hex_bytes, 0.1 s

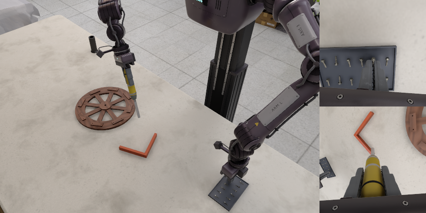R -134 717 877, 21 90 -39, -43 44 79, 30. L 272 954 552, -1 100 0, 76 0 65, 2. Base. Camera 1739, -1 70 71, 100 1 0

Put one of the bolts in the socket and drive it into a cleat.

80B8187E78007FE7E4FFA8D97C97B080986C81AFFB800800800
